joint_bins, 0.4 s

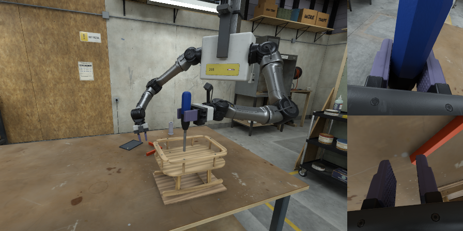R joints 15 53 -46 84 70 -57 -31, 406 -383 86, 5 28 -96, -71 68 16, 28. L joints 35 22 -52 91 -30 -24 -111, 652 47 374, 90 -43 -2, -43 -90 0, 32. Torso joints 539. Base. Camera 1154 319 519, -82 -51 -25, -54 84 3

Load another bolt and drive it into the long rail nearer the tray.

136 127 116 92 86 154 75 77 128 128 128 128 128 128 128 54 128 128 128 128
